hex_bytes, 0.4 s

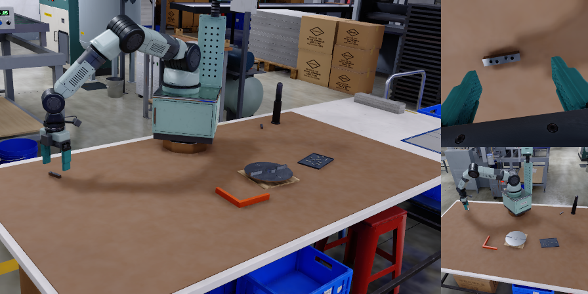R -522 683 1585, 0 100 0, 87 0 -50, 85. Camera 739, 2 35 94, 100 -7 0

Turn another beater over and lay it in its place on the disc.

7F17E086E80F7F780419E
